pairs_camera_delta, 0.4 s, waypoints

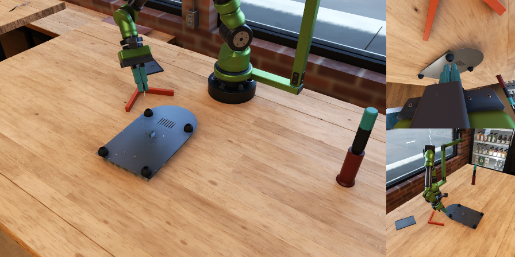R -157 -128 1136, 22 96 17, 91 -26 32, 6. Camera 720, 0 -77 -63

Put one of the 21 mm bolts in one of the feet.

position x=+8 y=+35 z=-8 rotation rx=-6.6 ry=-1.3 rz=-5.3 grip=-6
